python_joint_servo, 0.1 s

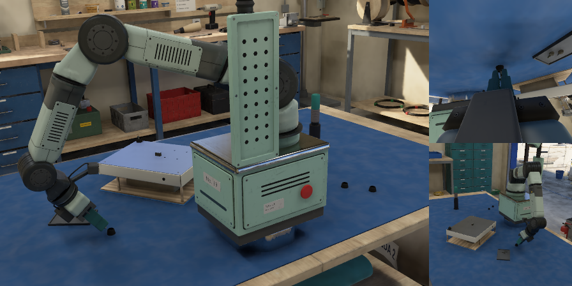R joints -69 66 3 88 -23 60 -12, 200 342 40, 11 -56 -82, 98 17 2, 8. Camera -847 588 608, 82 -46 -34, -50 -86 -5
arm.servo_j([-1.199, 1.148, 0.048, 1.531, -0.396, 1.046, -0.204])
arm.gripper.move(0.008)

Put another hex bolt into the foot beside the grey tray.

arm.servo_j([-1.195, 1.144, 0.046, 1.551, -0.400, 1.028, -0.201])
arm.gripper.move(0.000)
